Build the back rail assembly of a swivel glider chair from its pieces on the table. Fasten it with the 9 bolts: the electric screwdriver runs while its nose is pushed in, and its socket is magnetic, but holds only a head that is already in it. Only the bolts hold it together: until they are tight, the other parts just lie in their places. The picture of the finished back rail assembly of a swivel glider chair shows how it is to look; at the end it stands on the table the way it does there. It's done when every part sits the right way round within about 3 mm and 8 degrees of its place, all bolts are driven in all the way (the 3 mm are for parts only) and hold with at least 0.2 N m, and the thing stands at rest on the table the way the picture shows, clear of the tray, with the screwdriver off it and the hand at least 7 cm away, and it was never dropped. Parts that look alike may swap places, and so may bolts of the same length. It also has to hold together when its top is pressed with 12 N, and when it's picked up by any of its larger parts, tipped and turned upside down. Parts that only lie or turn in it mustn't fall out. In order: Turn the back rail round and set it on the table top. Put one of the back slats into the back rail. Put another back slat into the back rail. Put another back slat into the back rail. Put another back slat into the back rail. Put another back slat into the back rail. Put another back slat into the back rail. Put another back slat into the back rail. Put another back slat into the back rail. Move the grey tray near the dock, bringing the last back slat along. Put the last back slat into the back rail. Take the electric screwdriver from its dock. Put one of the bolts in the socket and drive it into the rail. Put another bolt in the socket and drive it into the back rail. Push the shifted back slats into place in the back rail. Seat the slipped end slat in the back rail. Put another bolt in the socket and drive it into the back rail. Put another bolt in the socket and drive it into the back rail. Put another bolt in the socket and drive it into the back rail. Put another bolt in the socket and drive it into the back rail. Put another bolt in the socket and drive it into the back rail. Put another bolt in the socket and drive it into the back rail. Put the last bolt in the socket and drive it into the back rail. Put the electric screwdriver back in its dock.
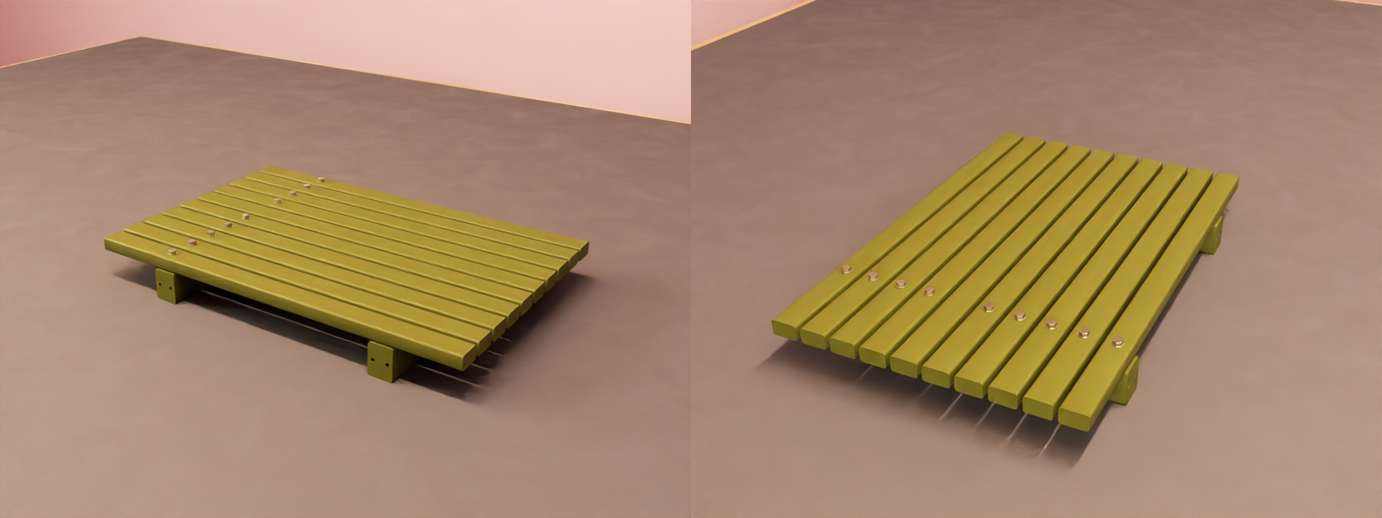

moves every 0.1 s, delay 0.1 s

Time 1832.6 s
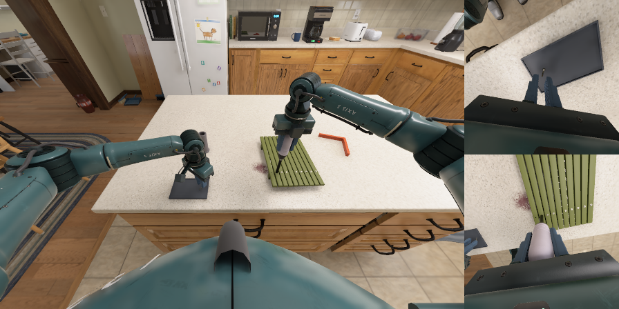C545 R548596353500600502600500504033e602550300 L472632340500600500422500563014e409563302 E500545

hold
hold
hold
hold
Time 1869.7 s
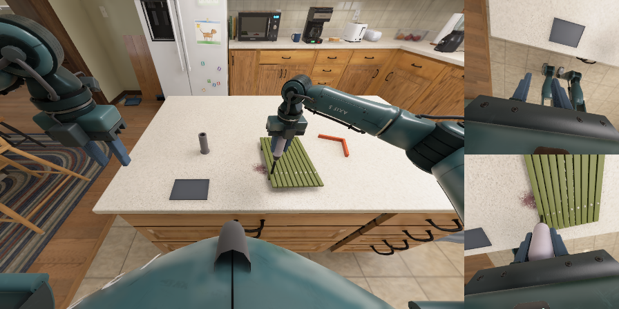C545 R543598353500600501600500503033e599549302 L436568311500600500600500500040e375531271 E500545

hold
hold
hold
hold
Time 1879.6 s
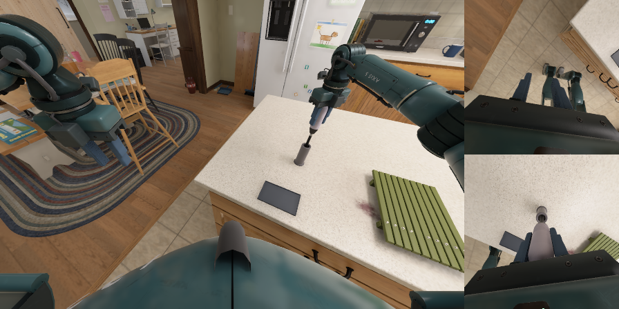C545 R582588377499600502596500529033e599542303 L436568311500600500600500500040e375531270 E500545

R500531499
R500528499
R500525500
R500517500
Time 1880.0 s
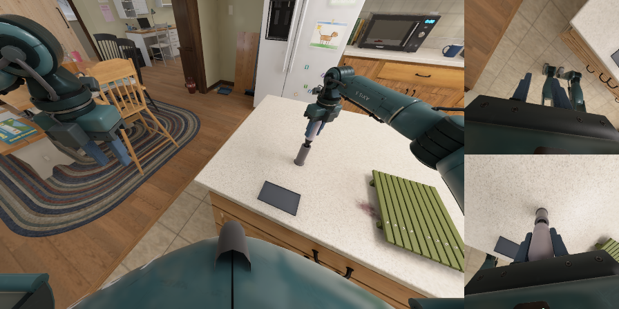C545 R582600376499600502596500529033e599547302 L436568311500600500600500500040e375531270 E500545

R499507500
hold
hold
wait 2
R500499500
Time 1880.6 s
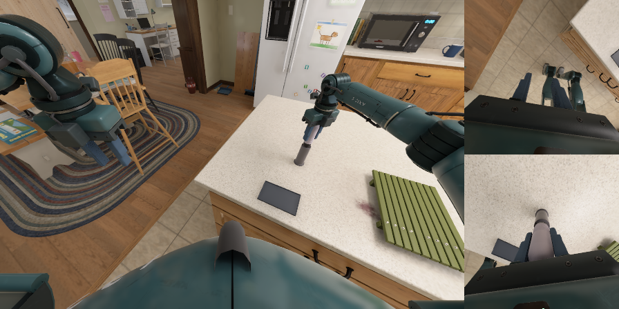C545 R582603376499600502596500529033e599549302 L436568311500600500600500500040e375531270 E500545

R501499500
R501501500
R501502500
R500502500
R500499500
hold
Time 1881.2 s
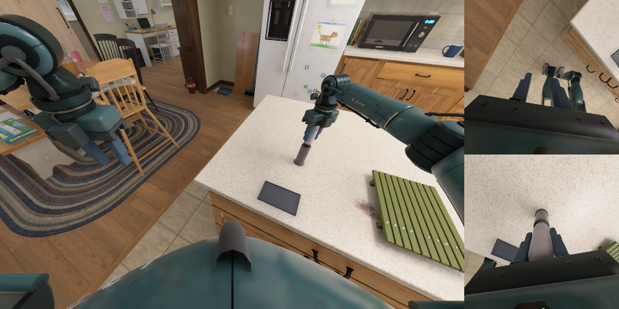C545 R582604376499600502596500529033e599549302 L436568311500600500600500500040e375531270 E500545

hold
hold
hold
hold
hold
R500500500500500500523
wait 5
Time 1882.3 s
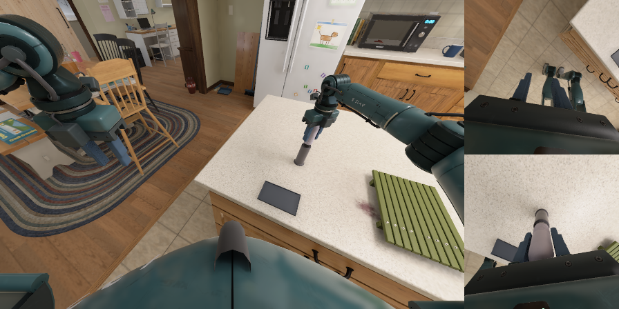C545 R582604377499600502596500529046e599549302 L436568311500600500600500500040e375531270 E500545

R501500500
hold
R500496500
R500486500
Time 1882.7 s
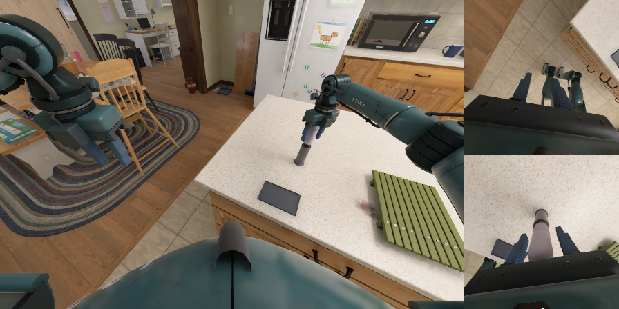C545 R582604377499600502596500529056e599549302 L436568311500600500600500500040e375531270 E500545

R500475500500500500503
R500468500
R500463501
R500462501
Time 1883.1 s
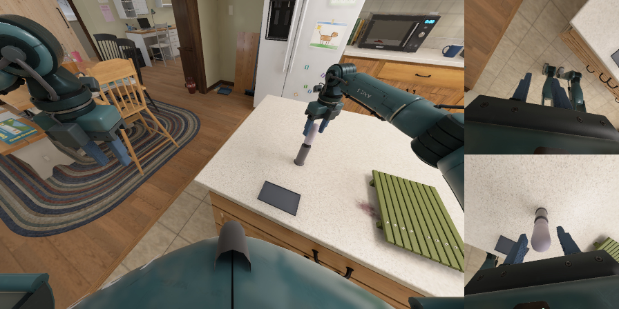C545 R582593377499600502596500529059e599543303 L436568311500600500600500500040e375531270 E500545

R500464500500500500503
R500471499
R500480499
R500491500
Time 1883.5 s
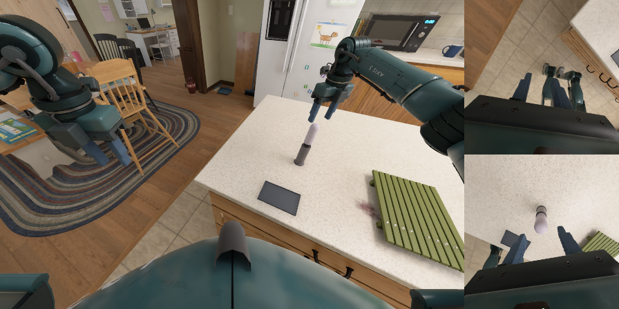C545 R582580377499600502596500529062e598538303 L436568311500600500600500500040e375531270 E500545

R500498500
hold
hold
hold
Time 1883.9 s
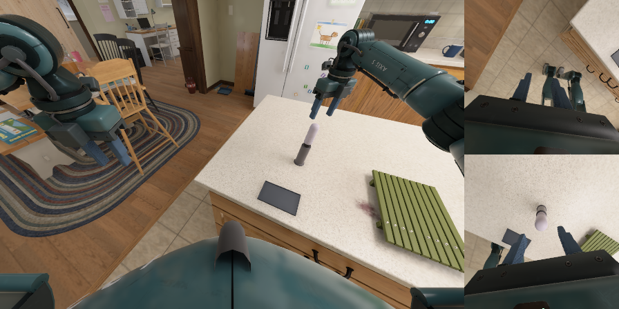C545 R582577377499600502596500529062e598537303 L436568311500600500600500500040e375531270 E500545

R500500500
hold
hold
hold
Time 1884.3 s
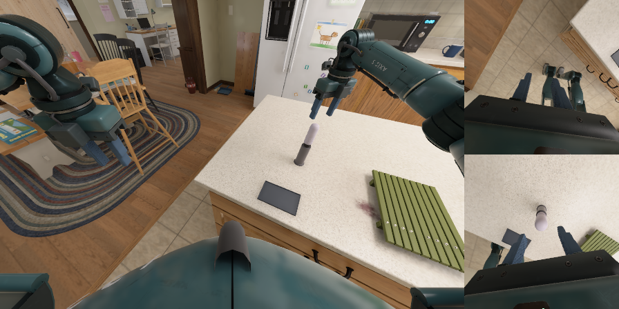C545 R582577377499600502596500529062e598537303 L436568311500600500600500500040e375531270 E500545

hold
hold
hold
hold
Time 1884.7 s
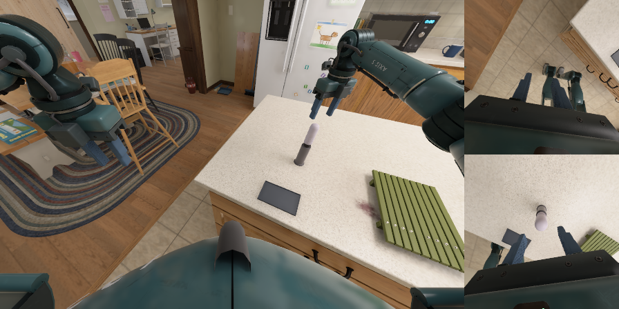C545 R582577377499600502596500529062e598537303 L436568311500600500600500500040e375531270 E500545

done
